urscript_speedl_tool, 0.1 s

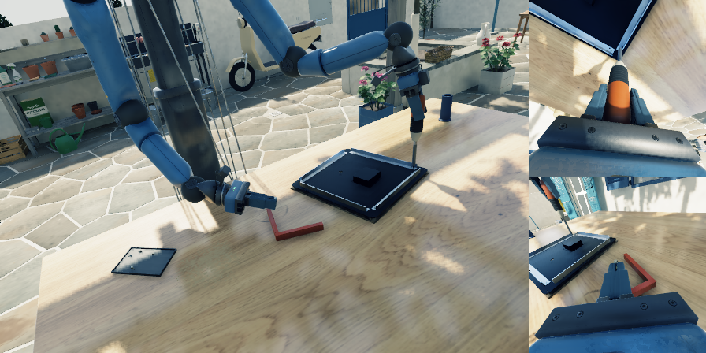R -63 507 752, 95 23 -19, -19 -1 -98, 2. L 395 380 924, 27 95 -14, 49 -1 87, 39. Base. Camera 1342, -8 49 87, 99 16 0

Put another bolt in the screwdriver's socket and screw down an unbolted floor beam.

speedl(in_tool([0.000, 0.000, 0.000, 0.00, 0.00, 0.00]), a=5) # right
rq_move(241) # right
speedl(in_tool([-0.002, -0.001, 0.010, 0.00, 0.00, 0.00]), a=5) # left
rq_move(175) # left
set_base([0.000, 0.000, 0.00])
